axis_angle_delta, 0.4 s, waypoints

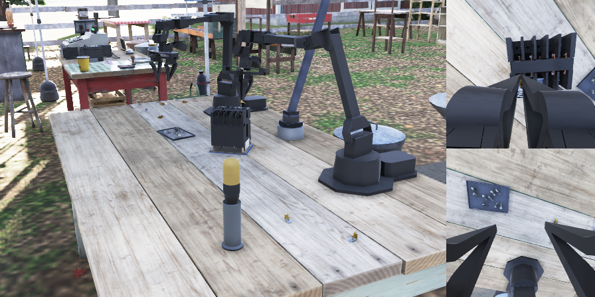R 387 -351 210, 4 0 -100, 35 -94 1, 66. L 223 47 187, 11 10 -99, 68 -73 0, 2. Camera 897 1484 525, -36 -88 -31, -92 39 -2

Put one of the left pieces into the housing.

left position: -0.6 -0.1 -0.6; rotation: 0.12 -0.05 0.99 7.6; gripper: 0.0
